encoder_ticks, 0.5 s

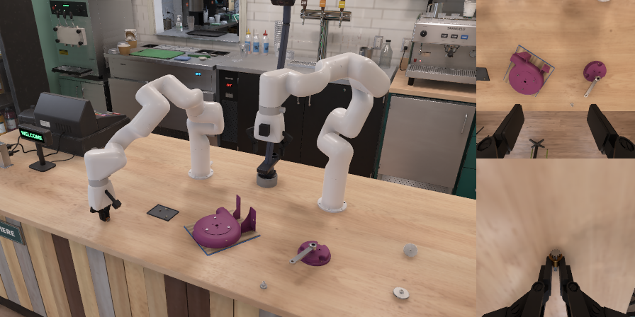R joints 22 39 -43 111 37 45 -122, 573 -488 27, 0 0 -100, 99 -17 0, 11. L joints 44 -23 -10 119 -4 84 -144, 367 137 351, 0 0 -100, 0 100 0, 89. Camera 1584 590 962, -81 -38 -44, -43 90 0
2304,2492,1559,3308,2472,2560,658,11,2551,1791,1940,3398,2006,3000,408,89

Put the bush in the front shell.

2341,2447,1518,3315,2447,2603,678,0,2555,1835,1940,3375,2055,2950,454,50
